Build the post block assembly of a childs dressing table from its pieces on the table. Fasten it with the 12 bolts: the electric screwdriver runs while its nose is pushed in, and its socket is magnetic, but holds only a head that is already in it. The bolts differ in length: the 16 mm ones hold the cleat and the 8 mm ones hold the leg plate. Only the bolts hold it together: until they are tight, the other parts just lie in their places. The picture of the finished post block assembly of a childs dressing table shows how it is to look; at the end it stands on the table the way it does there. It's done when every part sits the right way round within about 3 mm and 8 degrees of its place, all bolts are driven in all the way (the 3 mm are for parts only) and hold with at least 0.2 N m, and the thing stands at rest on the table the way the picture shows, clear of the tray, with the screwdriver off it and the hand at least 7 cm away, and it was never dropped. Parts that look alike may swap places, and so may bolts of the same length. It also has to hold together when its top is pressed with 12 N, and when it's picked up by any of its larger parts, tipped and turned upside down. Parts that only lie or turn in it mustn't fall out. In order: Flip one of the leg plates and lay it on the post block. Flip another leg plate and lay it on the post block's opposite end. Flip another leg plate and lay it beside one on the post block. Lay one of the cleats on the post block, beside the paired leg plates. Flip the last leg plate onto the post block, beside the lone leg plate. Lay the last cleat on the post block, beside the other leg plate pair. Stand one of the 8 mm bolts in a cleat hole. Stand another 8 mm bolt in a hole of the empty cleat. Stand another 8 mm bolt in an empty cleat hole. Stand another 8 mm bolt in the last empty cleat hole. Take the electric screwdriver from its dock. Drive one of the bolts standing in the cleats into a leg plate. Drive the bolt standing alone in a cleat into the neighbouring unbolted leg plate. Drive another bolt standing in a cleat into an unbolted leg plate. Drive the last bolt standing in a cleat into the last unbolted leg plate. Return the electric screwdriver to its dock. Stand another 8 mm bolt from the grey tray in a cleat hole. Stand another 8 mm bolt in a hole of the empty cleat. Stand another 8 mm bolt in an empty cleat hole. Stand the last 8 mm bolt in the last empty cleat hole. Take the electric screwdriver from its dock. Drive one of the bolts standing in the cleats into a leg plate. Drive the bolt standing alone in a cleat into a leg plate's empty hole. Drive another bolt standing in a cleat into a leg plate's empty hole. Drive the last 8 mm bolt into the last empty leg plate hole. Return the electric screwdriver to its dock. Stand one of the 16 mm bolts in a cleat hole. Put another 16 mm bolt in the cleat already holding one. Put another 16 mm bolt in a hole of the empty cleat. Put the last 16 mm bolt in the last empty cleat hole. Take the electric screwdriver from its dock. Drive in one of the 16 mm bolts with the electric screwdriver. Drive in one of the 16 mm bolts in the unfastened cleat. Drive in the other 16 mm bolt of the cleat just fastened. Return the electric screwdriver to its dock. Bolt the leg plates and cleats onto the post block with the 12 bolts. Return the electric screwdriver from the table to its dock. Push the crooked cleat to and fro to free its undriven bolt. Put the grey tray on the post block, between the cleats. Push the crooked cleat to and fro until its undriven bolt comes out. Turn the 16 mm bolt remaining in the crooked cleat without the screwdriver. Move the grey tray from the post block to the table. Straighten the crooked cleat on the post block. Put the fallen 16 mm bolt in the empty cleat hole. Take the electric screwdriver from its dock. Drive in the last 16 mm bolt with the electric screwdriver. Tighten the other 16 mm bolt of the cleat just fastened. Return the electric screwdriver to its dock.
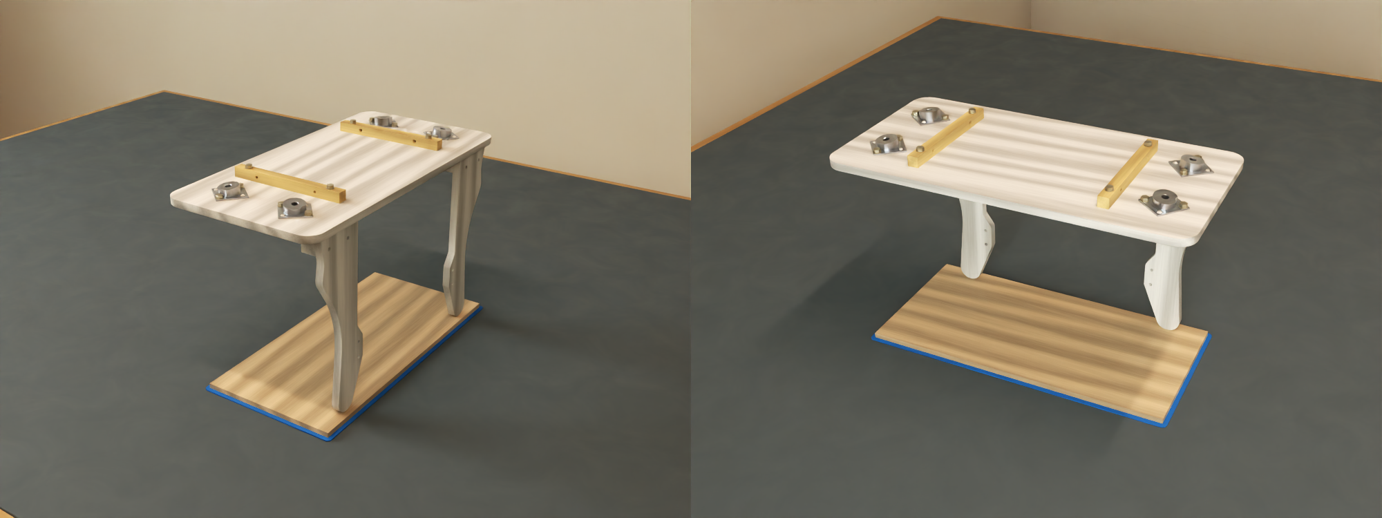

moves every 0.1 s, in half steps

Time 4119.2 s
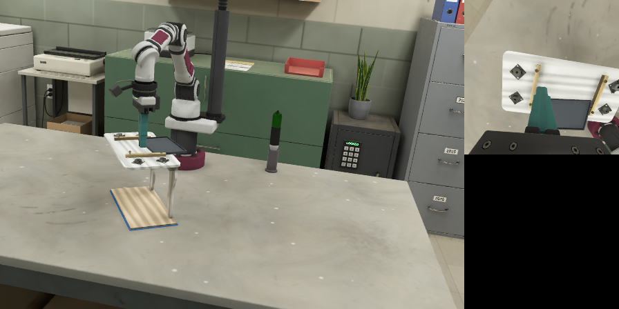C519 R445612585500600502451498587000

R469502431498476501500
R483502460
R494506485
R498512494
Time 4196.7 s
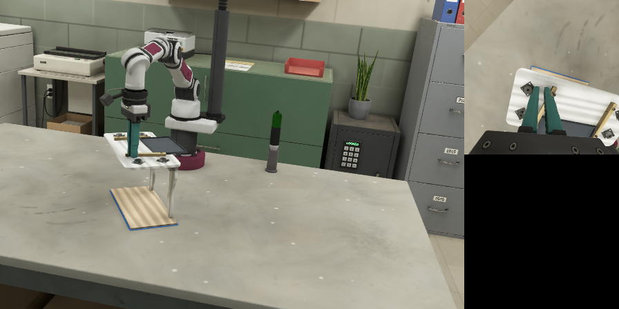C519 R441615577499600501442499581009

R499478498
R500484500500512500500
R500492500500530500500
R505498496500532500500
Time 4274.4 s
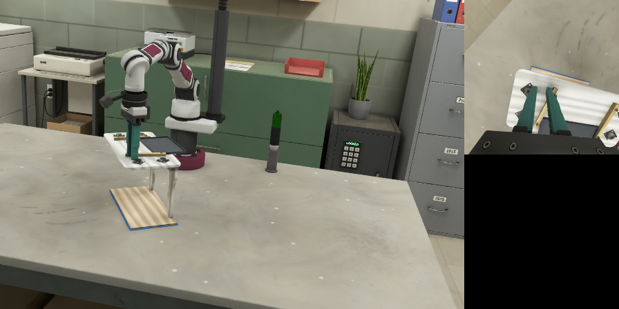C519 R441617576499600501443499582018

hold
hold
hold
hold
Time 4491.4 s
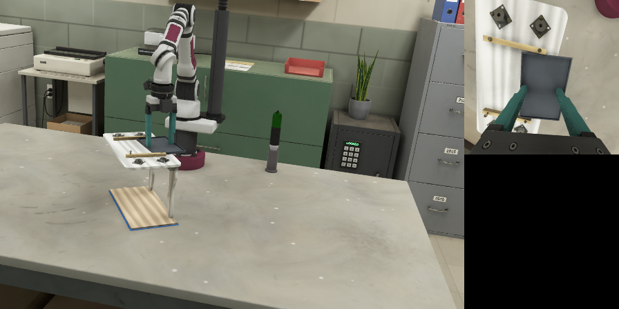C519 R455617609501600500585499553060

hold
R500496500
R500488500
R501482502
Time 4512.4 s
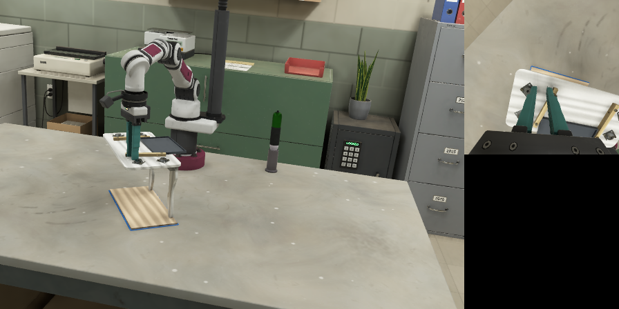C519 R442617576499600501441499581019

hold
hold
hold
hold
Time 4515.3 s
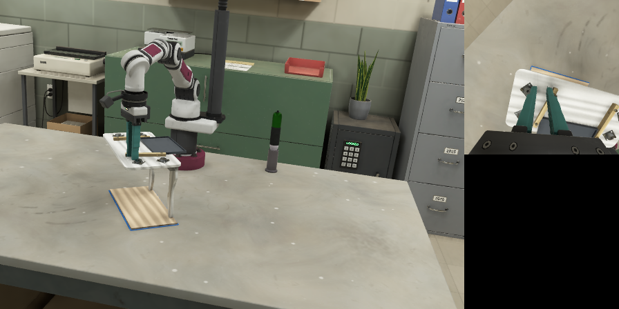C519 R442617576499600501441499581019

hold
hold
hold
hold
hold
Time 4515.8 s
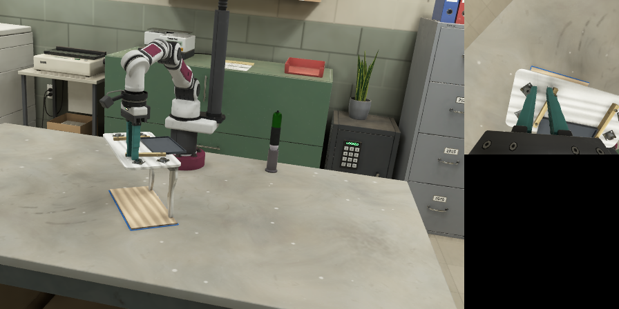C519 R442617576499600501441499581019

hold
hold
hold
hold
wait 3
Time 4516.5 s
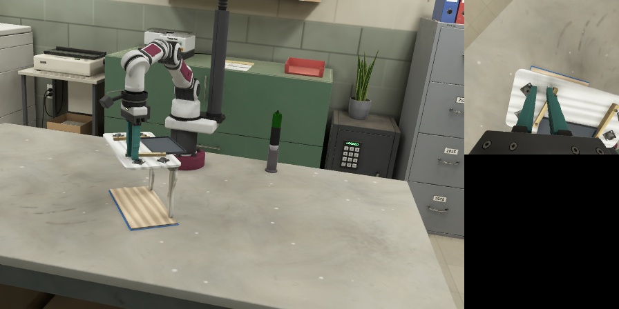C519 R442617576499600501441499581019

hold
hold
hold
hold
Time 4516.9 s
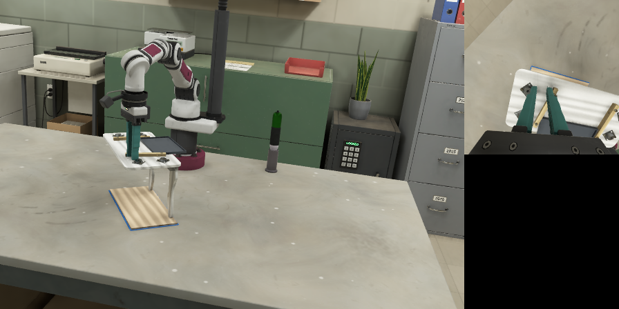C519 R442617576499600501441499581019

hold
hold
hold
hold
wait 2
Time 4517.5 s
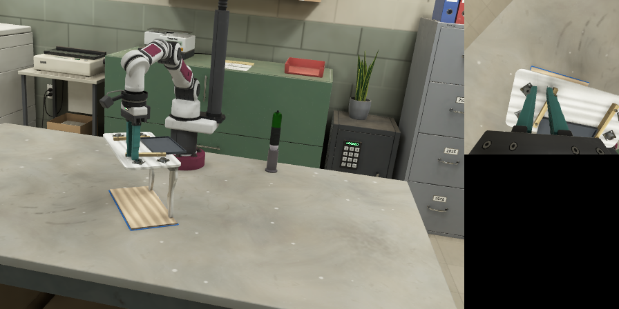C519 R442617576499600501441499581019

hold
hold
hold
hold
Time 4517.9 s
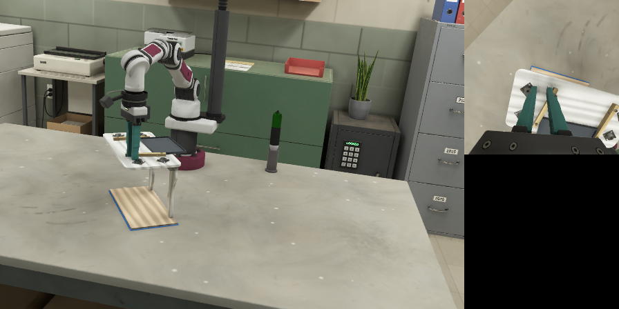C519 R442617576499600501441499581019

hold
hold
hold
hold
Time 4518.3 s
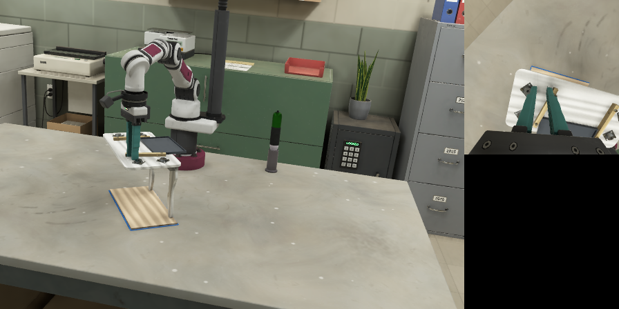C519 R442617576499600501441499581019

hold
hold
hold
hold
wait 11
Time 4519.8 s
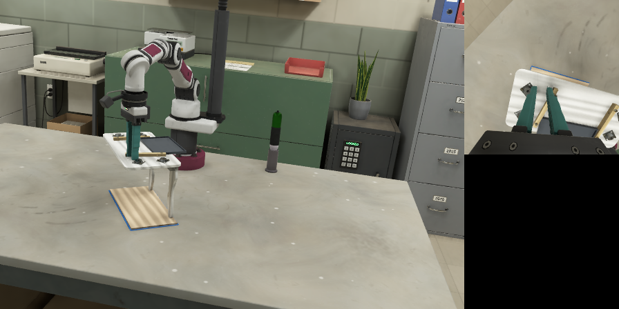C519 R442617576499600501441499581019

hold
hold
hold
hold
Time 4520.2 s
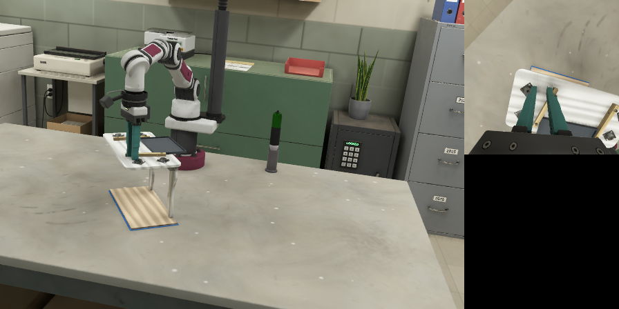C519 R442617576499600501441499581019

hold
hold
hold
hold
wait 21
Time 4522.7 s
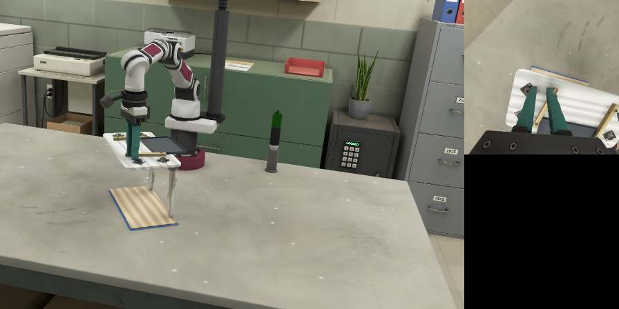C519 R442617576499600501441499581019

hold
hold
hold
hold
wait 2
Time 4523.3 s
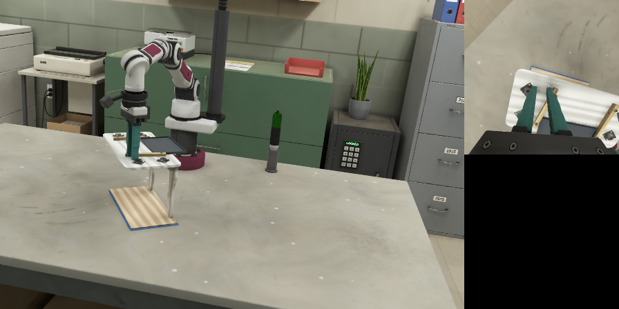C519 R442617576499600501441499581019

hold
hold
hold
hold
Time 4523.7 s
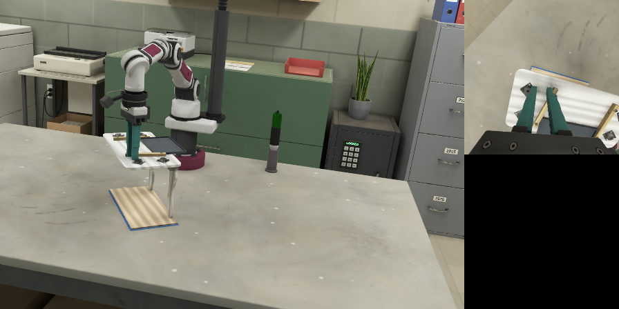C519 R442617576499600501441499581019

hold
hold
hold
hold
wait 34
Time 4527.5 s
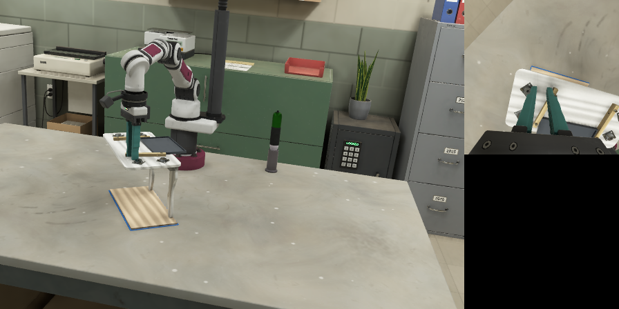C519 R442617576499600501441499581019

hold
hold
hold
hold
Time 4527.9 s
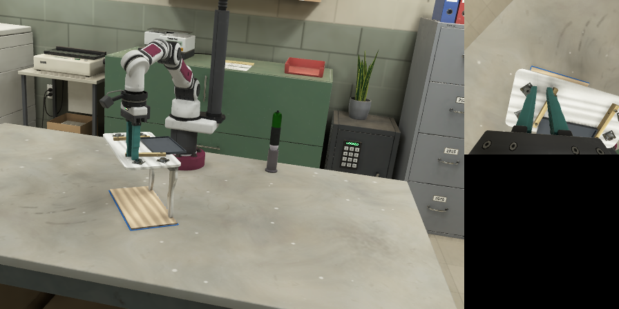C519 R442617576499600501441499581019

hold
hold
hold
hold
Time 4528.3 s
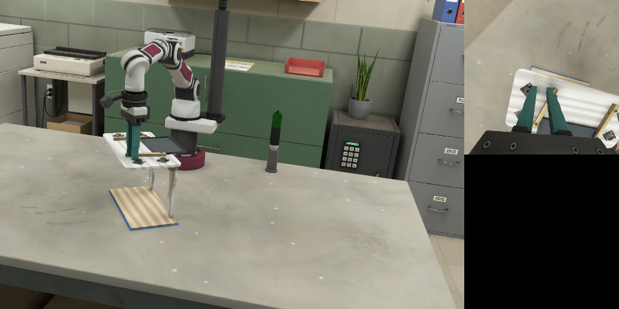C519 R442617576499600501441499581019

hold
hold
hold
hold
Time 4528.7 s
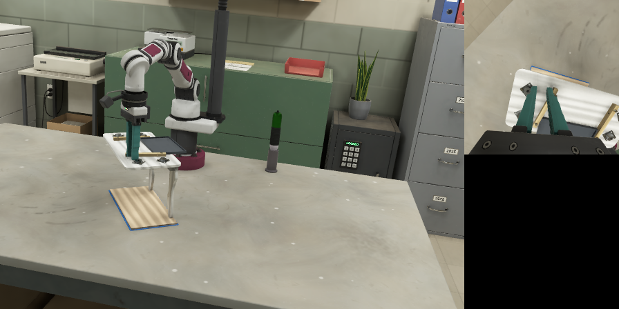C519 R442617576499600501441499581019

hold
hold
hold
hold
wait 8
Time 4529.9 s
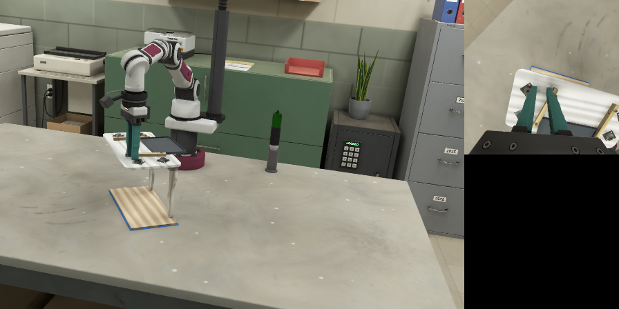C519 R442617576499600501441499581019

hold
hold
hold
hold
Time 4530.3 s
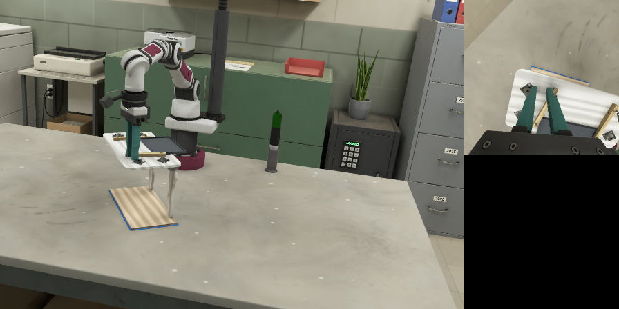C519 R442617576499600501441499581019

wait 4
R500500500500500500490
hold
hold
hold
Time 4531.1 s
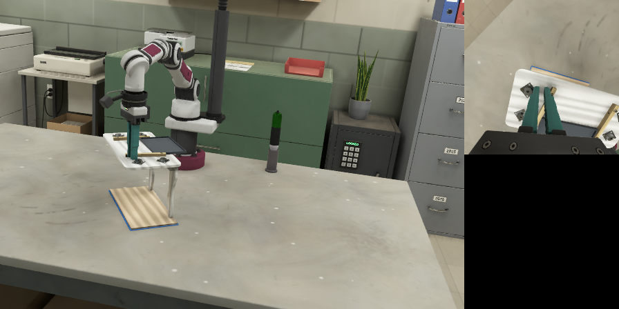C519 R442617576499600501441499581009

R500496500
R498486501
R498480501
R500478500
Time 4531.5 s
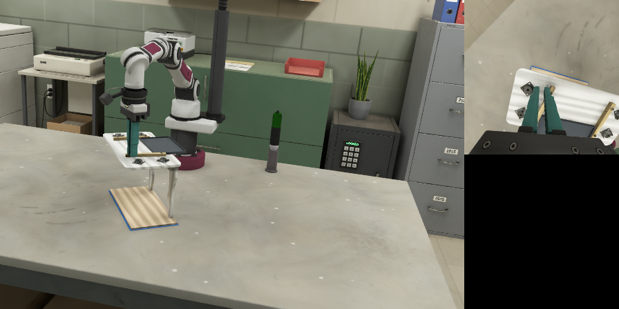C519 R441615576499600501441499581009

R500484500500510500500
R502492499500528500500
R505498496500532500500
R513500490500518500500
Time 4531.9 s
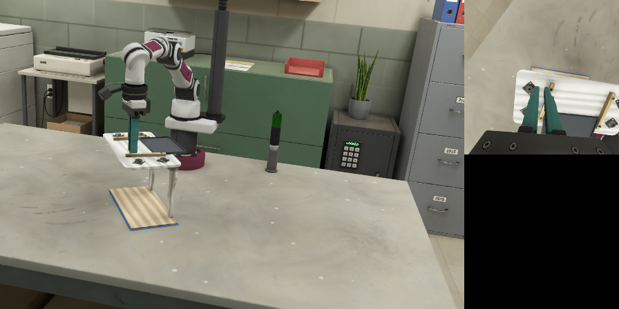C519 R442612576499600501453499588009

R513500490500506500540
R509500496500502500540
R502500499500500500540
R500500500500498500540
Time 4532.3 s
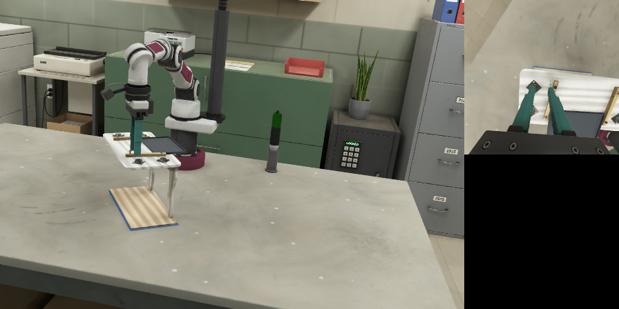C519 R444612575499600501456499590033

R500500500500500500540
R500500500500500500532
hold
R500500500
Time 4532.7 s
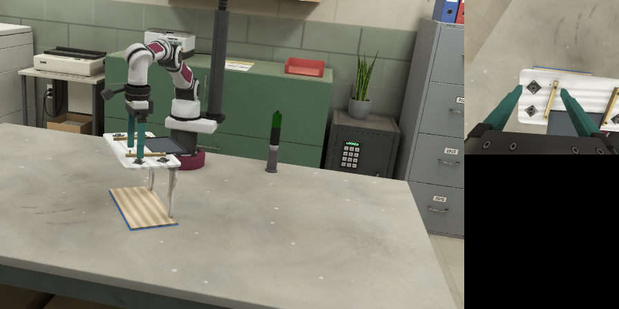C519 R444612575499600501456499590080

R500504500
R500514500
R500520500
R501520502
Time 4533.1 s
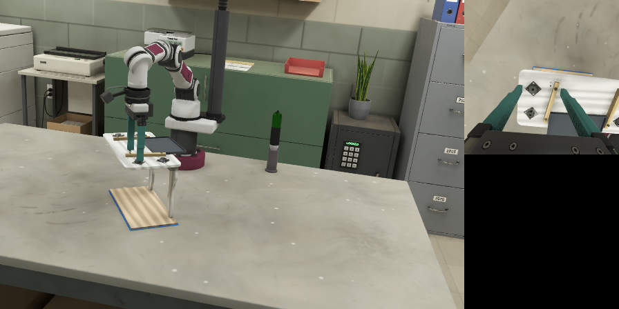C519 R444615575499600501455499590080

R501516502
R500510500
R500506500
hold
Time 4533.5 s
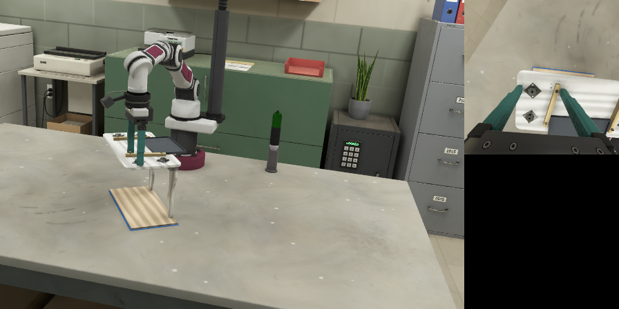C519 R444617575499600501455499590080

hold
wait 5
R500500500500500500492
hold
hold
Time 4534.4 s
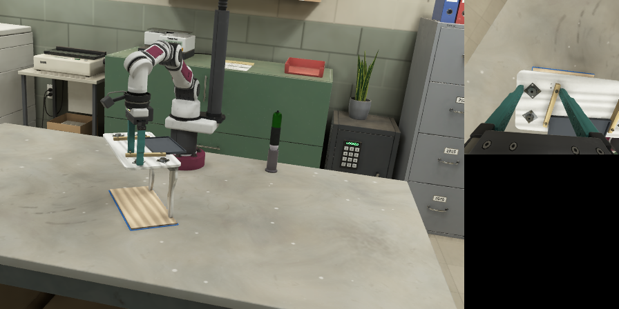C519 R444618575499600501455499590076

hold
R500500500500500500483
hold
R498502501
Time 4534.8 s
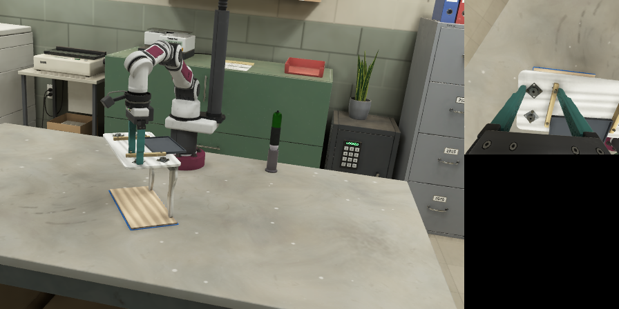C519 R444617575500600500455500590065

hold
R499502498
hold
R500500497
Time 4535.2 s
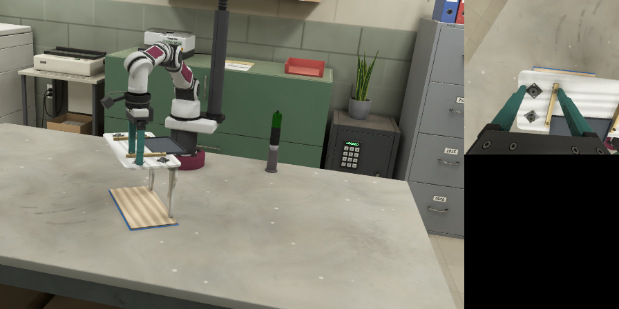C519 R444617574500600500456499590065

hold
hold
hold
hold
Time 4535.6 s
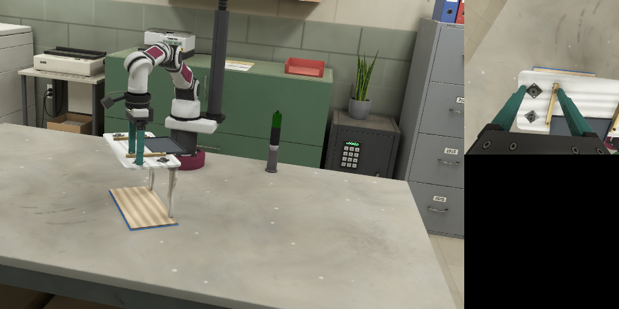C519 R444618574500600501456499590065

hold
hold
hold
hold
